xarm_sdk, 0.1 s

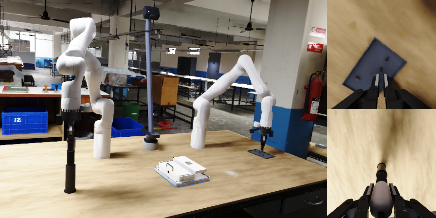R 403 -554 199, 0 1 -100, 99 -17 0, 34. L 290 689 44, 0 0 -100, -68 74 0, 8. Camera 1456 -725 551, -86 47 -18, 47 88 8
right.set_servo_cartesian([403.2, -554.2, 199.4, 179.9, -0.3, 80.2])
right.set_gripper_position(340)
left.set_servo_cartesian([290.0, 688.8, 44.0, 179.8, 0.2, -137.5])
left.set_gripper_position(80)

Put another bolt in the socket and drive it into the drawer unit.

right.set_servo_cartesian([403.0, -554.2, 199.3, 180.0, -0.4, 80.3])
right.set_gripper_position(0)
left.set_servo_cartesian([287.9, 688.7, 56.6, 179.8, 0.0, -137.5])
left.set_gripper_position(90)
